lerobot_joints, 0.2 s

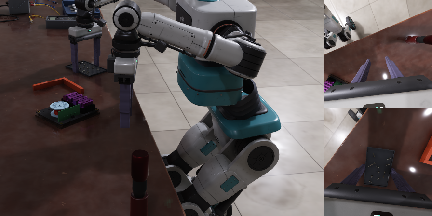R joints 97 62 -99 105 -87 87 -83, 448 -323 12, 0 -1 -100, 82 58 0, 96. L joints 135 74 -116 88 -79 108 0, 410 489 177, 0 0 -100, 23 97 0, 58. Torso joints 206. Base. Camera 589 1675 758, -20 -88 -42, -98 21 4
{"right_j1.pos": 97.2, "right_j2.pos": 62.4, "right_j3.pos": -98.9, "right_j4.pos": 104.6, "right_j5.pos": -87.4, "right_j6.pos": 86.8, "right_j7.pos": -83.1, "right_grip.pos": 75, "left_j1.pos": 135.5, "left_j2.pos": 73.9, "left_j3.pos": -116.0, "left_j4.pos": 87.9, "left_j5.pos": -78.8, "left_j6.pos": 108.3, "left_j7.pos": -0.4, "left_grip.pos": 45, "t1.pos": 205.5, "forward.pos": 0.0, "left.pos": 0.0, "turn_left.pos": 0.0}

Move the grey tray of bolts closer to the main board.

{"right_j1.pos": 97.1, "right_j2.pos": 62.4, "right_j3.pos": -98.9, "right_j4.pos": 104.5, "right_j5.pos": -87.4, "right_j6.pos": 86.7, "right_j7.pos": -83.1, "right_grip.pos": 86, "left_j1.pos": 135.5, "left_j2.pos": 74.0, "left_j3.pos": -116.0, "left_j4.pos": 87.9, "left_j5.pos": -78.9, "left_j6.pos": 108.3, "left_j7.pos": -0.4, "left_grip.pos": 45, "t1.pos": 205.8, "forward.pos": 0.0, "left.pos": 0.0, "turn_left.pos": 0.0}
